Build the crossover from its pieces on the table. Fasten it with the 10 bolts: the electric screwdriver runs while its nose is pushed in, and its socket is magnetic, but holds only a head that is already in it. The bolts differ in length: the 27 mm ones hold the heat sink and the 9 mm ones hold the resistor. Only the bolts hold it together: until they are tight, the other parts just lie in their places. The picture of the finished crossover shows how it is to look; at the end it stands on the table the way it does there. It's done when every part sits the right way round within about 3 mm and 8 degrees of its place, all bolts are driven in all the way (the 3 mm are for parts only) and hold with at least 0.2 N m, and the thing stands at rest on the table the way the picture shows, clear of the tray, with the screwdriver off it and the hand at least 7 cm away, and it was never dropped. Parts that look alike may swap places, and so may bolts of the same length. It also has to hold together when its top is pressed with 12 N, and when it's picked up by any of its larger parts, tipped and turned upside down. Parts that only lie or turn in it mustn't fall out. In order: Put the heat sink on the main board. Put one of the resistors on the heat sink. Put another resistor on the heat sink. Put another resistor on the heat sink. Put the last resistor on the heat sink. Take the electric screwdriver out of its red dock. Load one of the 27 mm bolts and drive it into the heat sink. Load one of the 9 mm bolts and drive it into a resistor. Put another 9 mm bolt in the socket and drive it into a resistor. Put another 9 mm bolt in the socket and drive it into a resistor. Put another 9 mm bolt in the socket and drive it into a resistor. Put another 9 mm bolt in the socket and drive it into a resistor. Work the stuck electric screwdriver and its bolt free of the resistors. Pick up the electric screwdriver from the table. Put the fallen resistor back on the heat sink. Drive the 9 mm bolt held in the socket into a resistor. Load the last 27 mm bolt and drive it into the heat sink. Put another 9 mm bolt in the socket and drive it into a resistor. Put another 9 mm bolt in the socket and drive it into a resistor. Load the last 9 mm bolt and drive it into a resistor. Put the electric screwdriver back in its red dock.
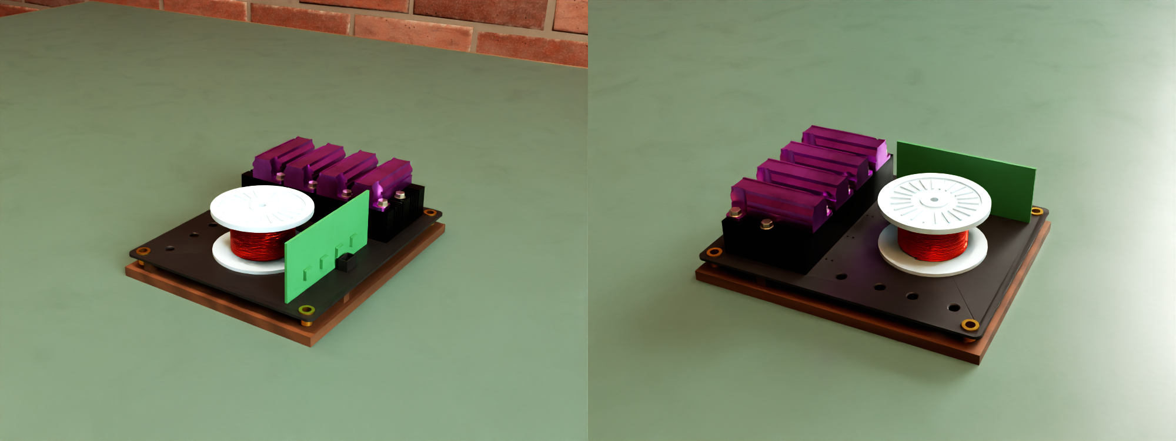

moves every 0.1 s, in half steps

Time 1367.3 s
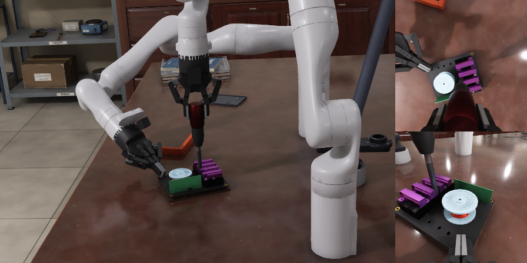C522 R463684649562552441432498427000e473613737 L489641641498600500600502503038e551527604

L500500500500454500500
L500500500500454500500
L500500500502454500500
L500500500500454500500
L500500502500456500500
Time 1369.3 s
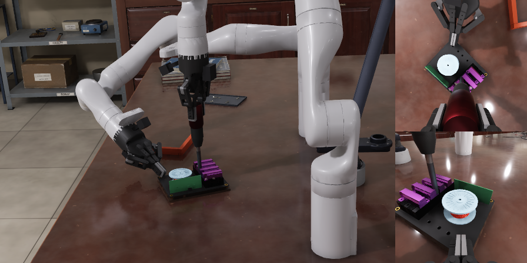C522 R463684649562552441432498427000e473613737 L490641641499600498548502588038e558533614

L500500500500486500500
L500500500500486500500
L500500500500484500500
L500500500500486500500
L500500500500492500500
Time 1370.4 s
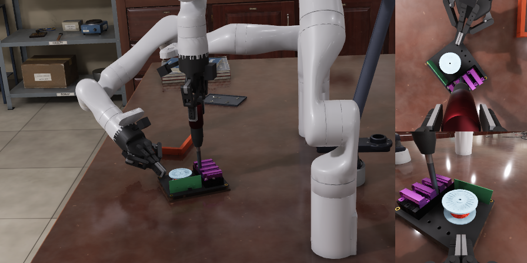C522 R463684649562552441432498427000e473613737 L490641641499600498534502594058e562538621

hold
hold
hold
hold
hold
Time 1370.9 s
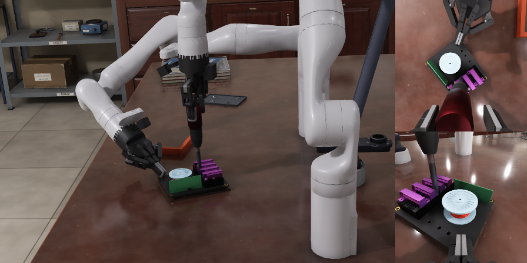C522 R463684649562552441432498427000e473613737 L490641641499600498534502594057e562538621

hold
hold
hold
hold
hold
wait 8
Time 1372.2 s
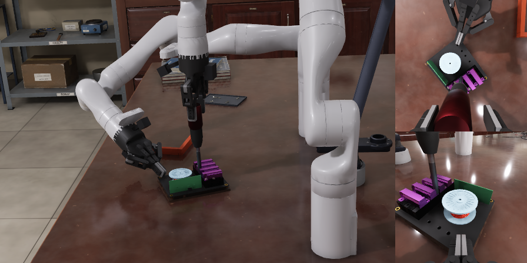C522 R463684649562552441432498427000e473613737 L490641641499600498534502594057e562538621

L500500500500508500500
L500500500500526500500
L500500500500540500500
L500500500500546500500
L500500500500548500500
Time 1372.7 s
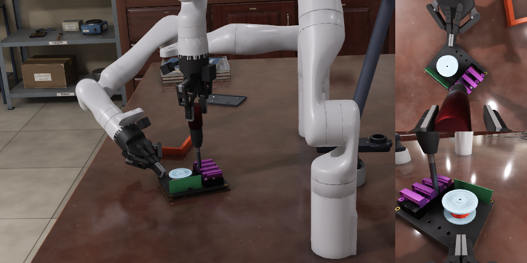C522 R463684649562552441432498427000e473613737 L490641641498600499553502585057e561536618

L498500500500546500500
L498500500500546500500
L500500500500546500500
L500498500500546500500
L500500500500546498500
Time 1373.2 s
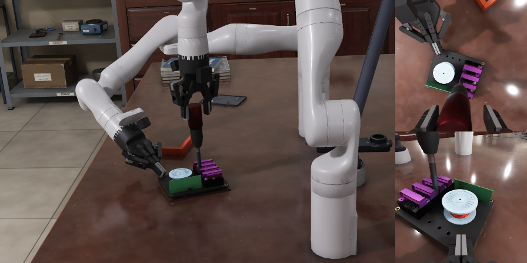C522 R463684649562552441432498426000e473613737 L489642641498600499586502552057e558532613

L498500502500546500500
L498500500500546500500
L502500500500546500500
L500500500500546500500
L500500502500546500500
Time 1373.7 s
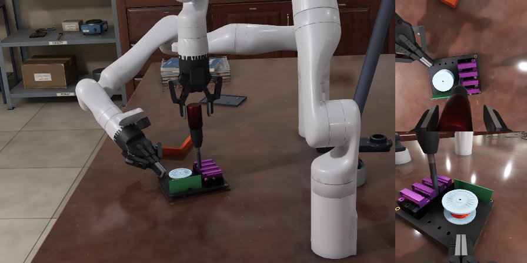C522 R463684649562552441432498426000e473613737 L489642642498600500599502512057e554529608

L500500500500546500500
L500500500500546500500
L500500498500546500500
L500500500500546500500
L500500500500546500500
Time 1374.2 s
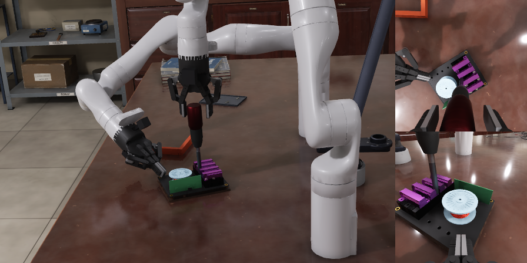C522 R463684649562552441432498426000e473613737 L489642642498600501596502474057e551527604

L500500500500546500500
L498498500500546500500
L500500500500546500500
L500500500500546500500
L500500500500546500500
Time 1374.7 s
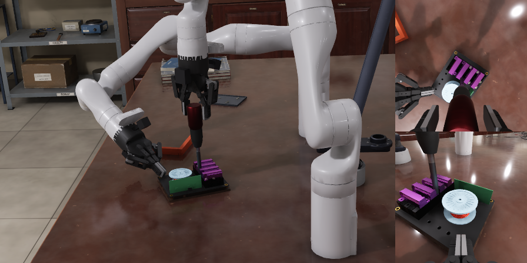C522 R463684649562552441432498426000e473613737 L489642642499600501574502433057e548526601

L500500500500546500500
L500500500500546500500
L500500500500546500500
L500500500500546500500
L498500500500546500500
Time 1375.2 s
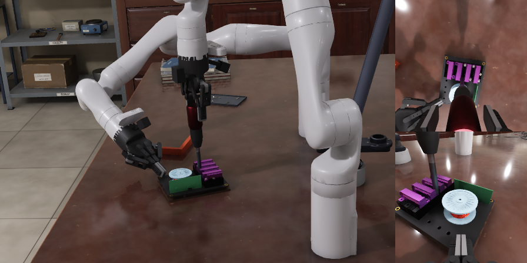C522 R463684649562552441432498426000e473613737 L489642642499600501540501408057e545525598

L500500502500546500500
L500500500500546500500
L500500500500546498500
L500500500500544498500
L500502500500546500500
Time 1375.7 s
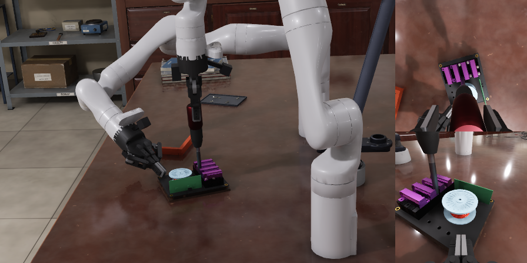C522 R463684649562552441432498426000e473613737 L489641642500600501502501400057e542525596

L500500498500546500500
L500500500500546500500
L500500500500536500500
hold
hold
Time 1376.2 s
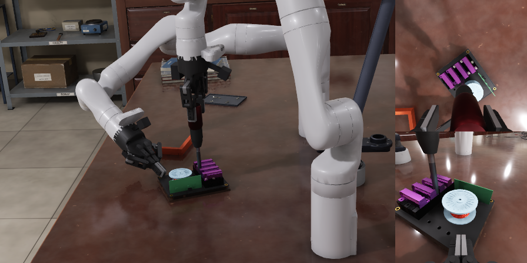C522 R463684649562552441432498426000e473613737 L489642642501600501466501406057e540524594

hold
hold
hold
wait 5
L500500500500500500460
L500500500500500500460
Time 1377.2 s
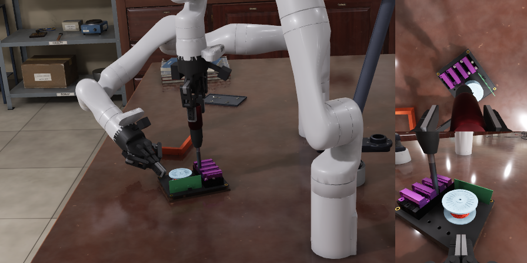C522 R463684649562552441432498426000e473613737 L490642642501600501466501406057e540524594

L500500500500500500460
L500500500500500500460
L500500500500500500490
L500500500500500500490
L500500500500500500490
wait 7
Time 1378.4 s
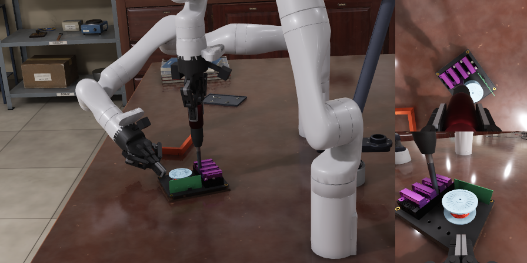C522 R463684649562552441432498426000e473613737 L490641642501600501466501406038e540524594

hold
hold
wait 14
L500500500500484500500
L500500500502466500500
L500500500500456500500
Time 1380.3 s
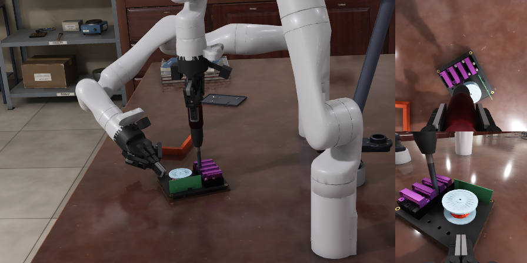C522 R463684649562552441432498426000e473613737 L489641642500600501482501402038e541524594

L502500502500454500500
L502500502500454500500
L500500500500454500500
L500500500502454500500
L500500500500454500500
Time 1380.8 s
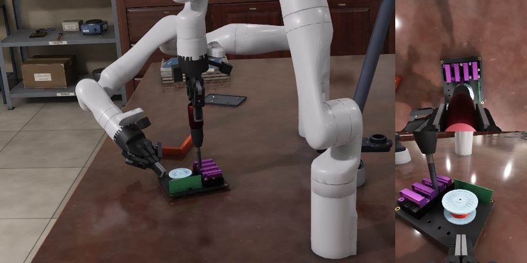C522 R463684649562552441432498427000e473613737 L490641641500600501524501403038e543524596

L500500500500454500500
L500500502500454500500
L500500500500454500500
L500500502500454500500
L500500500502454500500
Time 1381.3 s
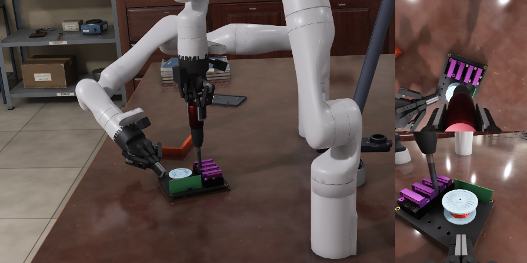C522 R463684649562552441432498427000e473613737 L489641642499600501558501419038e546525598

L500500500502454500500
L502500500500454500500
L500500502500454500500
L500500500500456500500
L500500500502454498500
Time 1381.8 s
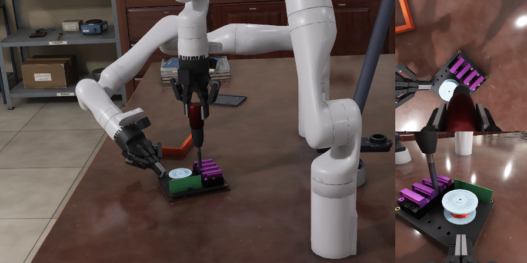C522 R463684649562552441432498427000e473613737 L489641641499600501589502454038e548526601

L502500500500454500500
L502500502500454500500
L500500500500454500500
L500500500502454498500
L500500500500456500500
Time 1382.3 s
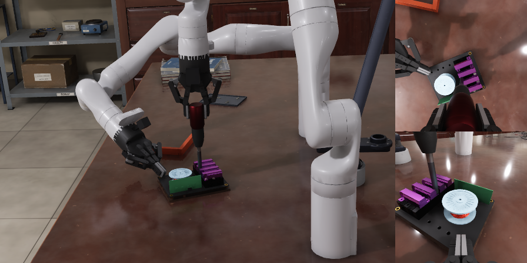C522 R463684649562552441432498427000e473613737 L490641641498600500600502494038e551527603

L500500502500456500500
L500500500500454500500
L500500500500454500500
L500500500500454500500
L500500500500454500500
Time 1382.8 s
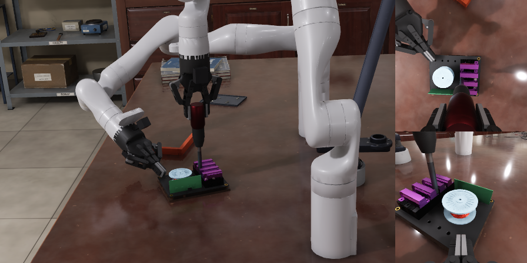C522 R463684649562552441432498427000e473613737 L490641642498600499593503536038e554529607

L500500500500454500500
L500500500500454500500
L500500502500454500500
L500500500500458498500
L500500500502468500500
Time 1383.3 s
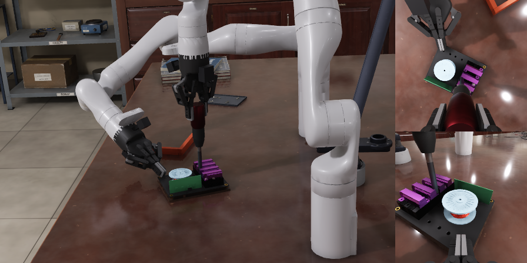C522 R463684649562552441432498427000e473613737 L490641642498600499574502567038e556531611

L500500500500480500500
L500500500500484498500
L500500500500486498500
L500500500502486500500
L502500500500486500500
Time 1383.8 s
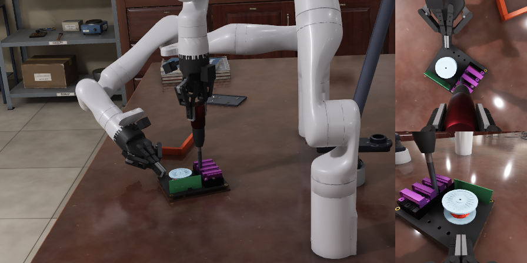C522 R463684649562552441432498427000e473613737 L490641641498600499561502579038e557532613

L500500500500484500500
L500500500500484500500
L500500500502486498500
L500500500500486498500
L500500500500484500500
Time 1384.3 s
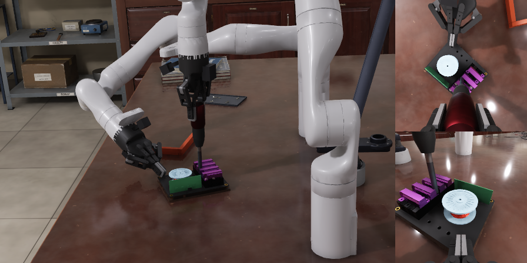C522 R463684649562552441432498426000e473613737 L490641642498600498549502587038e558533614

L502500502500486500500
L500500500500486498500
L500500500502486498500
L500500500502484500500
L502500502500486500500
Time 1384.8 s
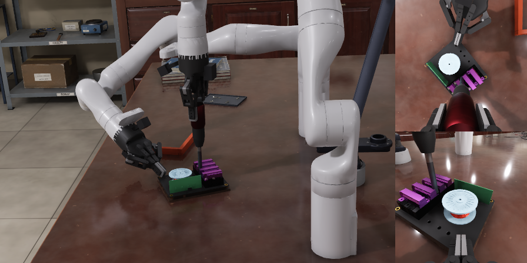C522 R463684649562552441432498426000e473613737 L490641641498600498537502593038e560535618

L500500502500490500500
hold
L500500500
hold
hold
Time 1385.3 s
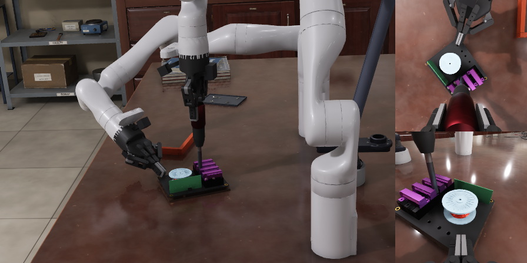C522 R463684649562552441432498426000e473613737 L490641642498600498534503594038e563538621

L500500500500500500519
hold
hold
hold
hold
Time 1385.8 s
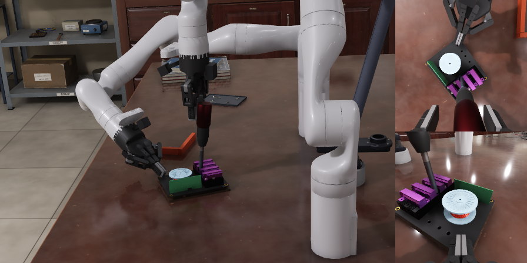C522 R463684649562552441432498426000e473613737 L490641642498600498534503594057e563538621

hold
hold
hold
hold
hold
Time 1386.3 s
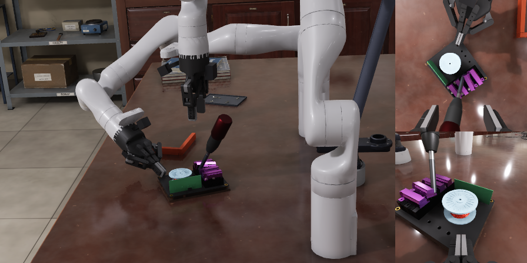C522 R463684649562552441432498426000e473613737 L490641642498600498534503594057e563538621

hold
hold
hold
hold
hold
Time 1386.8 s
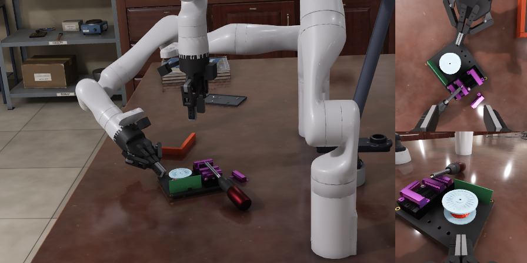C522 R463684649562552441432498426000e473613737 L490641642498600498534503594057e563538621

hold
hold
hold
hold
hold
hold
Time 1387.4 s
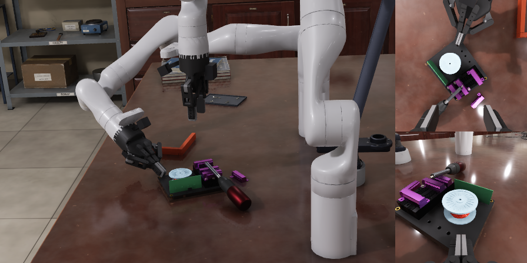C522 R463684649562552441432498426000e473613737 L490641642498600498534503594057e563538621

hold
L500500500502500498500
Le499504504
hold
L500502500502500500500e503506508
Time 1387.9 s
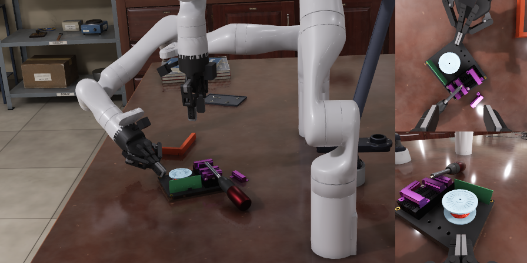C522 R463684649562552441432498426000e473613737 L490641642499600499534501594057e563539622

hold
hold
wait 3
L500500500500502500500
L500500500500516498500
L500500500500534498500
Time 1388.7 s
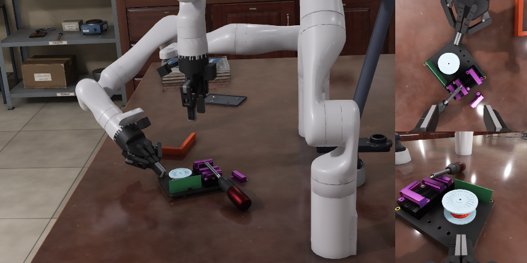C522 R463684649562552441432498426000e473613737 L490642642500600500538501592057e562539622

L500500500500546500500
L502500500500548500500
L500498500500546500500
L498500498500546500500
L500500500500546500500
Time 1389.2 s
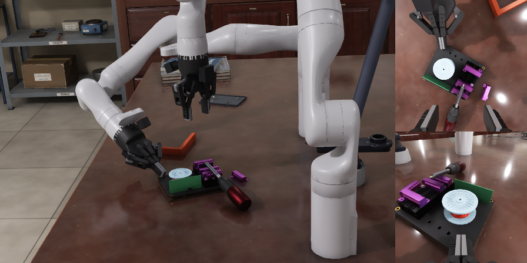C522 R463684649562552441432498426000e473613737 L490641642500600500570500572057e560535617

L500500498500546500500
L500500500500546500500
L498500498500546500500
L500500500500546500500
L500498500500546500500
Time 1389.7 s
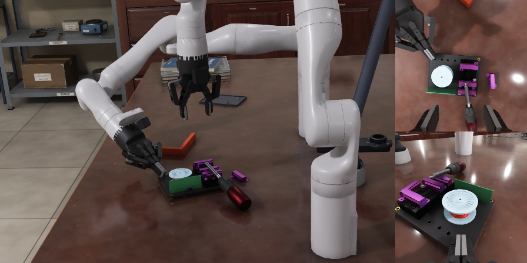C522 R463684649562552441432498426000e473613737 L489642641500600500595500532057e556532612

L500498500500546500500
L500500500500546500500
L500502502500546500500
L500500500500546500500
L500500502500546500500
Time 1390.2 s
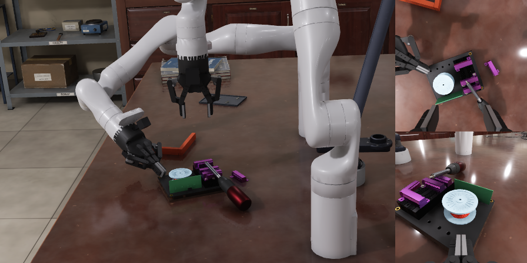C522 R463684649562552441432498426000e473613737 L490642642500600500600500490057e553529608

L498500500500546500500
L500500500500546500500
L500498500500546500500
L500500500500546500500
L500500500500546500500
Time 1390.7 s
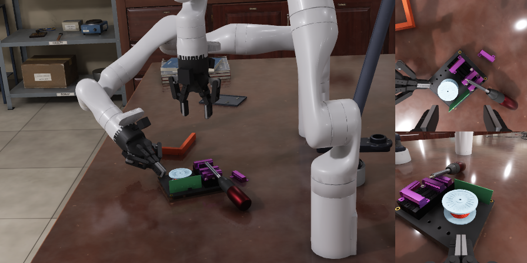C522 R463684649562552441432498426000e473613737 L489641642500600500587500450057e550528604

L500500498500546500500
L500500500500546500500
L500500500500546500500
L500500502500546500500
L500500500500544500500
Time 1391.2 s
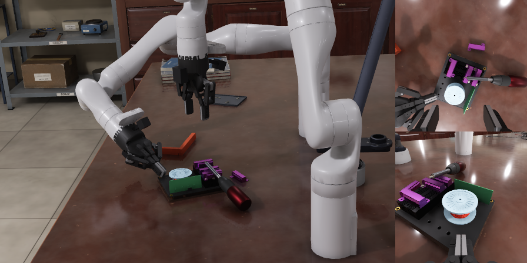C522 R463684649562552441432498426000e473613737 L490641642500600500558500419057e547526601

L500500500500546500500
L500500500500546500500
L500500500500546500500
L500500500500546500500
L500500500500546498500
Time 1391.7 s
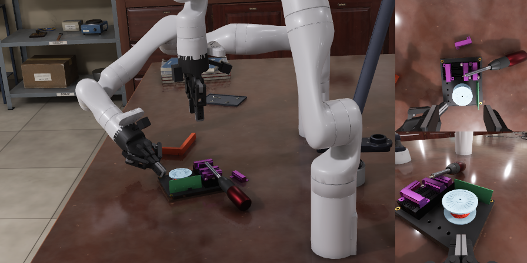C522 R463684649562552441432498426000e473613737 L490641642500600500520500402057e545525598

L500500500500546498500
L498500498500546500500
L500500500500546500500
L500500500500546500500
L500500500500542500500
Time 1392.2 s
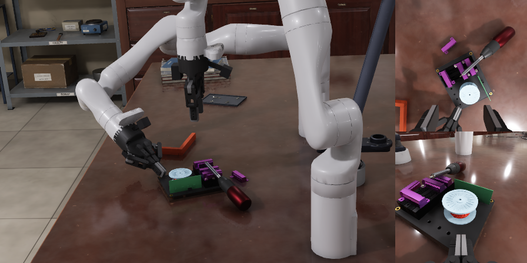C522 R463684649562552441432498426000e473613737 L490642642500600499477500403057e542525596

L500500500500526500500
L500502500500510500500
L500500500
hold
hold
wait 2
